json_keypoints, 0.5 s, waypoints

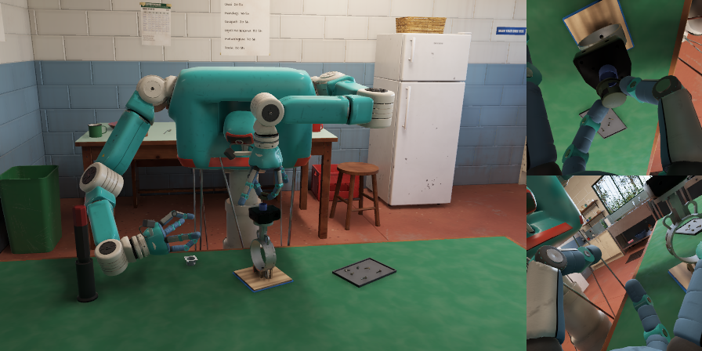R 366 -148 129, -31 92 24, 9 28 -95, 35, tips 0 -24 123, 96 0 109, 0 24 123, -96 0 109. L 407 36 230, -11 0 -99, -67 -74 8, 19, tips 0 16 123, 90 0 114, 0 -17 123, -89 0 114. Base. Camera 1522 -62 587, -96 8 -27, 8 100 1
{"right": {"points": [403.2, -257.9, 100.0, 363.5, -155.5, 155.7, 368.5, -139.8, 103.1], "thumb": [0.0, -24.3, 123.1], "index": [96.3, 0.0, 108.6], "middle": [0.0, 24.1, 123.2], "ring": [-95.9, 0.0, 108.6]}, "left": {"points": [420.4, 36.1, 349.7, 393.5, 21.7, 232.0, 419.8, 50.5, 228.9], "thumb": [0.0, 16.0, 122.8], "index": [90.3, 0.0, 113.7], "middle": [0.0, -16.6, 123.0], "ring": [-89.5, 0.0, 114.0]}, "base": [0.0, 0.0, 0.000]}

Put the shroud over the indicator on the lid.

{"right": {"points": [403.0, -257.9, 100.1, 363.4, -155.5, 155.9, 368.3, -139.8, 103.1], "thumb": [0.0, -24.4, 123.0], "index": [96.3, 0.0, 108.8], "middle": [0.0, 23.8, 123.2], "ring": [-95.7, 0.0, 109.0]}, "left": {"points": [420.6, 36.5, 345.2, 398.4, 27.8, 227.0, 414.7, 45.8, 225.1], "thumb": [0.0, 13.3, 122.0], "index": [91.4, 0.0, 112.3], "middle": [0.0, -13.5, 121.2]}, "base": [0.1, 0.0, 0.000]}
